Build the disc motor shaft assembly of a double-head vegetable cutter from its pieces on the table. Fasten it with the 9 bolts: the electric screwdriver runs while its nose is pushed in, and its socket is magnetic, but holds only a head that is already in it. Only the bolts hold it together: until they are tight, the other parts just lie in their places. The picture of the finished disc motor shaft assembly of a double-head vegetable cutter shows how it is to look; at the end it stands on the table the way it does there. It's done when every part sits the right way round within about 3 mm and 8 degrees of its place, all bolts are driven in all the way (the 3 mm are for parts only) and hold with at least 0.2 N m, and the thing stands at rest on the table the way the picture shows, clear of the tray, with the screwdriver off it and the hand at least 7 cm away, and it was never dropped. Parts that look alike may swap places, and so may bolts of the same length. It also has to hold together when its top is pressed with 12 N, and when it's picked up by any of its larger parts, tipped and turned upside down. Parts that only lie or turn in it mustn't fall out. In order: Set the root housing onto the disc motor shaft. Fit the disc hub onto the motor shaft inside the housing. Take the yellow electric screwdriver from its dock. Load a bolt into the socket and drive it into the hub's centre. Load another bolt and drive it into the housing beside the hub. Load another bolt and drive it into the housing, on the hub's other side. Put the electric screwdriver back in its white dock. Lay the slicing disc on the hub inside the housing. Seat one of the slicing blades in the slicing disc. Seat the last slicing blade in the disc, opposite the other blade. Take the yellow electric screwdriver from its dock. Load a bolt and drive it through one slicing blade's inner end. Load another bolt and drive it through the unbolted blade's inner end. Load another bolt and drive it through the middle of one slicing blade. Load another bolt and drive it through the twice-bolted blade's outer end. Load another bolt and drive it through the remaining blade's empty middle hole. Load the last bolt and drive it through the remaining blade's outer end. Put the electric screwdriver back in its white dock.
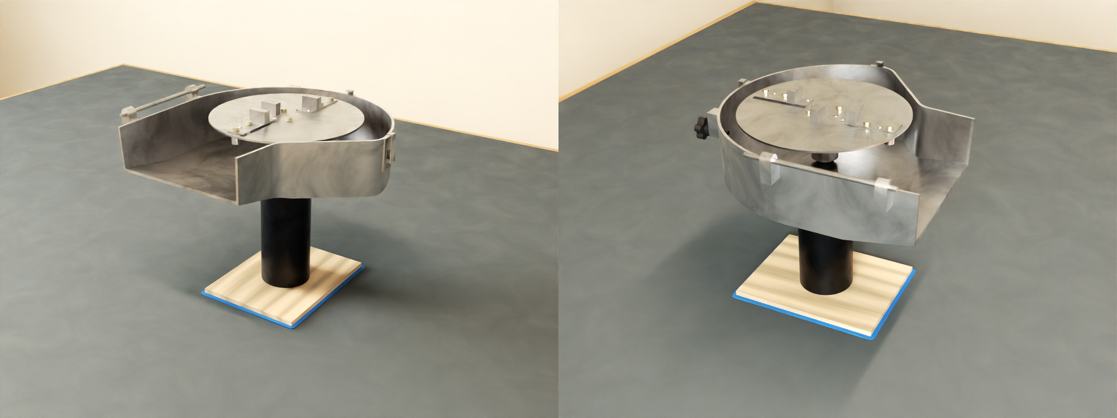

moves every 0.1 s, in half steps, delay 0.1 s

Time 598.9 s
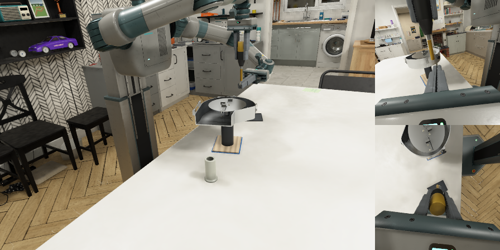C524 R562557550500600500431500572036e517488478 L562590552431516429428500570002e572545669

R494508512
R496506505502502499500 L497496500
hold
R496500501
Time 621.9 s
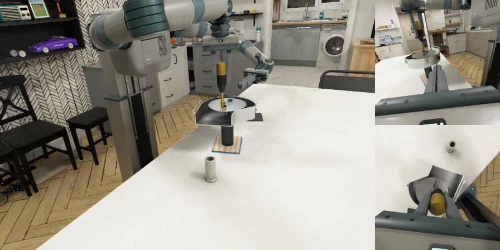C524 R531567488501600501401501511036e476501423 L562590552431516429428500569002e572544669

R496464501e500476503
R497452502
R505448516500506500500
R518446537500514500500
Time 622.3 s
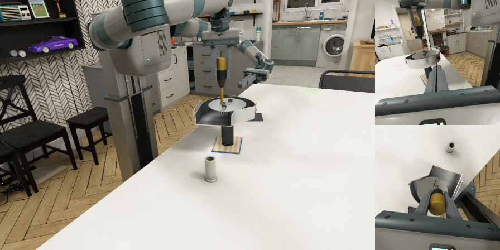C524 R531561488501600501401500511036e475498423 L562590552431516429428500569002e572544669

R533444566500524500500
R548446592499530498500 L497498500
R554452610499536498500e587452587 L497498500
R555462619499538498500
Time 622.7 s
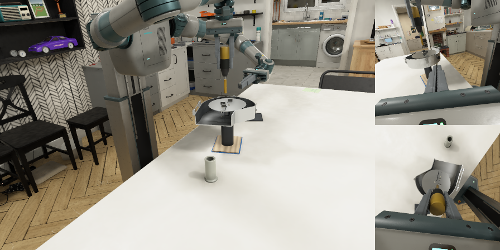C524 R537553499500600501403500524036e483491430 L562590552431516429428500569002e572544669

R557472620500538500500
R557480620502538499500
R558490622502538499500
R559498621500540497500
